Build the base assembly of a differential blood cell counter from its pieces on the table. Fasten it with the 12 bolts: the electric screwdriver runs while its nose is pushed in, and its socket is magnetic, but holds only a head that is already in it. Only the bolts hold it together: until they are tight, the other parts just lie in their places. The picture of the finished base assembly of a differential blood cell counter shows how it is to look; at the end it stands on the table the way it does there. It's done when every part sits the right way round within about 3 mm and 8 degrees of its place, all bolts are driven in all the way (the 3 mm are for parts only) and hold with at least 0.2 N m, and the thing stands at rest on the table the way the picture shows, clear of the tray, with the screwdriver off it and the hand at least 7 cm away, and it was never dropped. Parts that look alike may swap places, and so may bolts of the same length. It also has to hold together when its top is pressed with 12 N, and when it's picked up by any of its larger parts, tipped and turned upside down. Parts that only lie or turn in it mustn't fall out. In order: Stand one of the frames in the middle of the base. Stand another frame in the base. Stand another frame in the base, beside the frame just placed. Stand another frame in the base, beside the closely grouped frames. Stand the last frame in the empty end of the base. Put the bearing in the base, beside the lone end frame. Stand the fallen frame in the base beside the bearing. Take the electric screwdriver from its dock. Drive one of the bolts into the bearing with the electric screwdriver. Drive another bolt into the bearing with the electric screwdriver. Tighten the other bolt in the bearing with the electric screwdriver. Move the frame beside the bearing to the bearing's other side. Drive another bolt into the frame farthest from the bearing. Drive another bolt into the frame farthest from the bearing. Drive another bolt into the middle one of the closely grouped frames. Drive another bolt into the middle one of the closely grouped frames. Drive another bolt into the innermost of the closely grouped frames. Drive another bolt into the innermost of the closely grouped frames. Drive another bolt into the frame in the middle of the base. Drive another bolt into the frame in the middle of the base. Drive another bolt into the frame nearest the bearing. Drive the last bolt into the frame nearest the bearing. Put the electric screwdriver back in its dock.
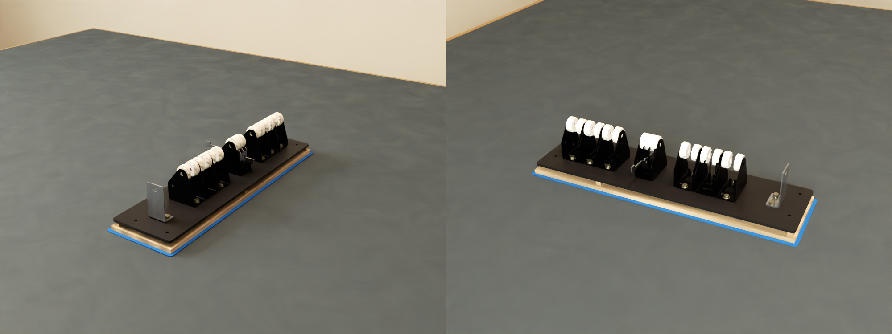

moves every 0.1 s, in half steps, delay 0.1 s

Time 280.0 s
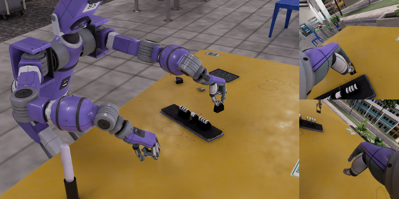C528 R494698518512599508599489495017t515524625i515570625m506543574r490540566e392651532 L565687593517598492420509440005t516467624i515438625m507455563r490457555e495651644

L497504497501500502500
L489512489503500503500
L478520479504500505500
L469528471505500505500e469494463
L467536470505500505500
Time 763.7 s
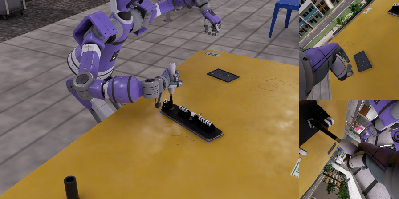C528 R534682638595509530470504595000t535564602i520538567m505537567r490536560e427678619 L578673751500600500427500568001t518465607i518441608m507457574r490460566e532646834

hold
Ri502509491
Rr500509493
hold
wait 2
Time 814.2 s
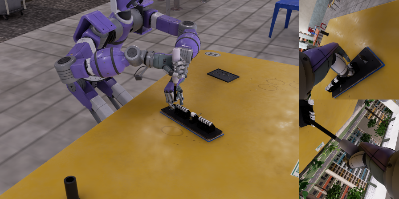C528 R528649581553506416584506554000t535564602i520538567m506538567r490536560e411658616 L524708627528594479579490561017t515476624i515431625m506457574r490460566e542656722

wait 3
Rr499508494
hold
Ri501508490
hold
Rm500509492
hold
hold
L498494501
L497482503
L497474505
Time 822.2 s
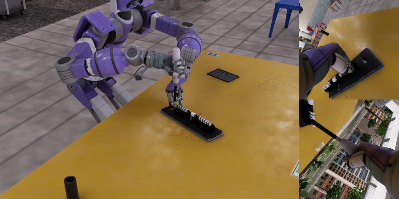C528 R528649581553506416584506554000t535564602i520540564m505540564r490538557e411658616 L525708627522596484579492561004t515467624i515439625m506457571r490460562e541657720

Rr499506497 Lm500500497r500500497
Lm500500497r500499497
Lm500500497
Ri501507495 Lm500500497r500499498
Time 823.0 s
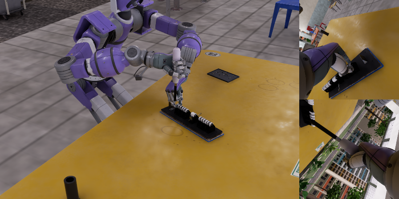C528 R528649581553506416584506554000t535565602i521540565m505540564r490538558e411658616 L525708627522596484579492561005t515467624i515438626m506457565r490459557e541657720

Rm500508496 Lt500502500i500498500
Lt500502500i500498500
Lt500503500i500497500
Lt500503500m500500502r500500502
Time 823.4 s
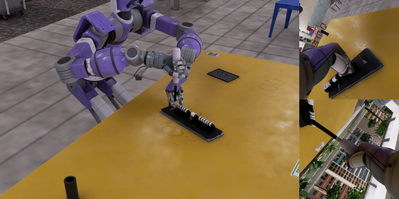C528 R528649581553506416584506554000t535565602i521540565m505540565r490538558e411658616 L525708627522596484579492561010t515471624i515435625m506457567r490460558e541657720

Lm500500505r500500505
Ri500507494m500507495 Lm500500506r500500505
Lm500500502r500500505
Lt500501500m500500502
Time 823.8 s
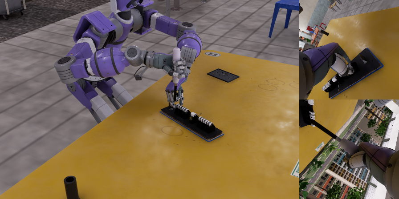C528 R528649581553506416584506554000t535565602i520541565m505540564r490538558e411658616 L525708627522596484579492561011t515472624i515434626m506457572r490460564e541657720

Lm500500502r500500502
Rr499504497
Lr500500501
Ri501507494
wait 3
Rm500507495 L501502502
Rr500504497 L501504502t501497500i500503500
L502504499t500495500i500505500
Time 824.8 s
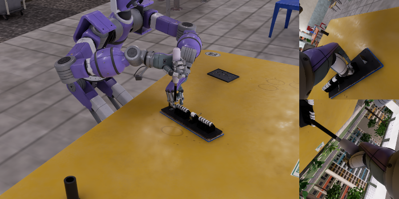C528 R528649581553506416584506554000t535565602i520541565m506540564r490538558e411658616 L525708627522596484579492561012t515473624i515434626m506457574r490460566e541657720

Li500505500
Lt500496500i500506500
Lt500499500i500502500
Lt501495499i501506498m500500499r500500499
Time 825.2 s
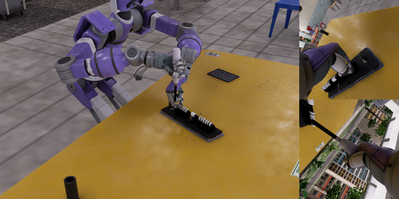C528 R528649581553506416584506554000t535565602i520541565m506540564r490538558e411658616 L525708627522596484579492561006t515469625i515438626m506457574r490460566e541657720

Ri501507494 Lt501491497i502509496m500500497r500500497
Rr500503498
Lt500491497i501509497m500500497r500500497
Li501507499m500500497r500500497
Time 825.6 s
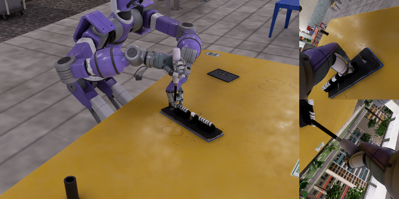C528 R528649581553506416584506554000t535565602i520541565m506540564r490538558e411658616 L525709627522596484579492561001t515466624i516442624m507457571r490460563e541657720

Lm500500497r500500497
Lm500500497r500500497
Lm500500497r500499497
Lm500500497
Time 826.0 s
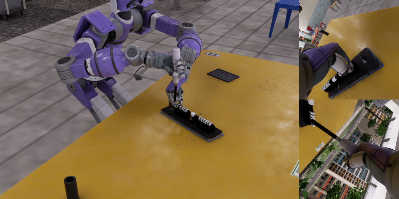C528 R528649581553506416584506554000t535565602i520541565m506540564r490538558e411658616 L525708627522596484579492561001t515466623i516442625m507456568r490460560e541657720

Lm500500497r500499498
Lm500500497r500499498
Rr499503498 Lt501495499i501504499m500500499
Ri501506493 Lt500499500i500501500m500500501r500500501
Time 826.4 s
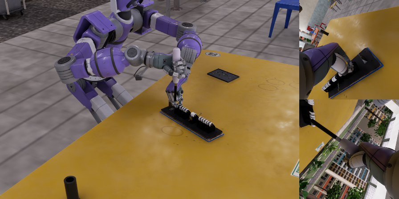C528 R528649581553506416584506554000t535565602i520541565m506540564r490538558e411658616 L525708627522596484579492561001t515466624i516442625m507456564r490458557e541657720

Lt500501500i500499500m500500502
Lt500501500i500499500
Lt500502500i500498500
Ri501507494 Lt500502500i500498500
Lt500506500i499492500m500500502r500501502
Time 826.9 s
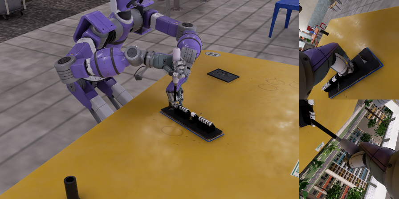C528 R528649581553506416584506554000t535565602i521540564m506540564r490538558e411658616 L525708627522596484579492561005t515468624i516440626m507456566r490458558e541657720

Lt500507500i499491499m500500505r500501505
Li499493500r500501505
Lm499500505r500501505
Rm499507495 Lr500500503
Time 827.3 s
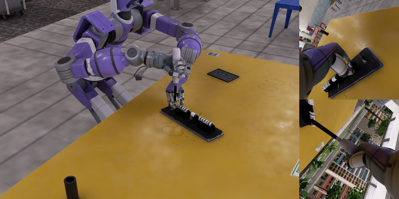C528 R528649581553506416584506554000t535565602i521540564m506540564r490538558e411658616 L525709627522596484579492561016t515475624i515431625m507457571r490460564e541657720

Lr500500502
Rr500503497 Lm500500502
Lr500500501
hold
hold
Rm500508495
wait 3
Rr499504498
Ri500507495
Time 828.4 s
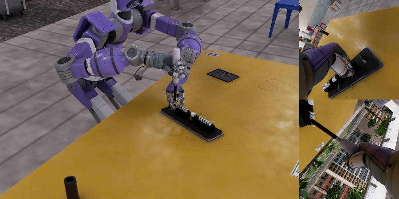C528 R528649581553506416584506554000t535565602i521540564m505540564r490538558e411658616 L525708627522596484579492561017t515475624i515430626m506457574r490460566e541657720

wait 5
Ri501507494
hold
Rr500503497
hold
hold
Rm500508495
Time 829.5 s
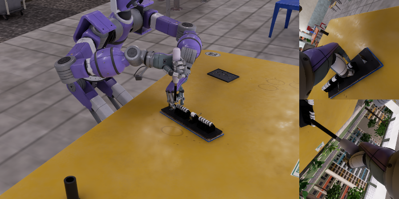C528 R528649581553506416584506554000t535565602i520541565m506540564r490538558e411658616 L525708627522596484579492561017t515475624i515430626m506457574r490460566e541657720

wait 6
Rr500503498
hold
hold
hold
L499490502
L497478503
L495460504
L493448504e505464503
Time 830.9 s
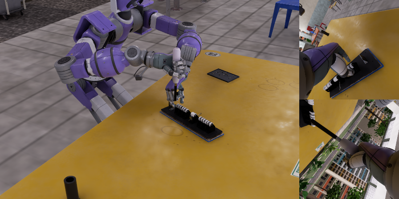C528 R528649581553506416584506554000t535565602i520541565m506540564r490538558e411658616 L524703628522596484579492561017t515475624i515430626m506457574r490460566e542655721

L503452489
L517466470
Ri501506493 L515492473
L505510488
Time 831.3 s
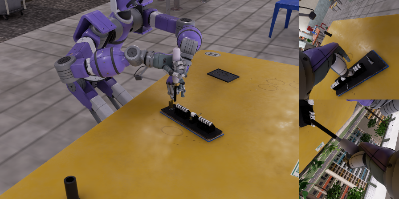C528 R528649580553506416584506554000t535565602i520540565m506540564r490538558e411658616 L526697624522596485579492561017t515475624i515430626m506457574r490460566e538651717

L501516502
hold
hold
Ri501507494r499503497
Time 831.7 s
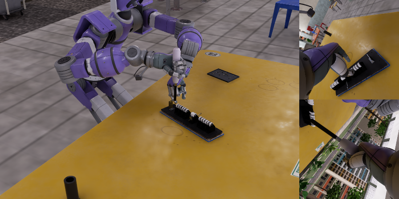C528 R528649581553506416584506554000t535565602i521540564m506540564r490538558e411658616 L527699624522596484579492561017t515475624i515430626m506457574r490460566e538652717

hold
hold
hold
hold
hold
hold
Rr500503498
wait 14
Ri500507495m499507495
hold
hold
hold
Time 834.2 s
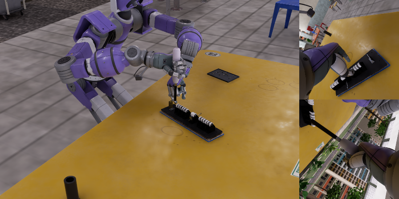C528 R528649581553506416584506554000t535565602i520541565m505540564r490538558e411658616 L527699624522596484579492561017t515475624i515430626m506457574r490460566e538652717

Ri501507494
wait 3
L495504505500502500500
L492514515
L491524519500504500500
Rm500508495 L493530519
L494528514500502500500
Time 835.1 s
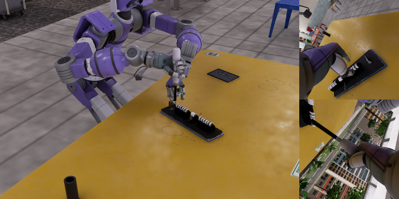C528 R528649581553506416584506554000t535565602i520541565m505540564r490538558e411658616 L525704627522596484580492559017t515475624i515430626m506457574r490460566e541655720

L498522507
L502516501
L501514498
Rm500507495 L501512498
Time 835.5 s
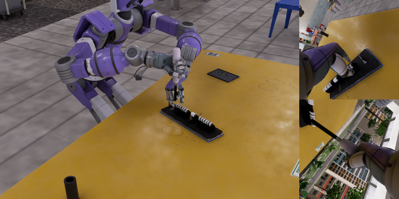C528 R528649581553506416584506554000t535565602i520541565m505540564r490538558e411658616 L525707628522596484580492559017t515475624i515430626m506457574r490460566e541657720

L500506500
hold
Rr499503497
hold
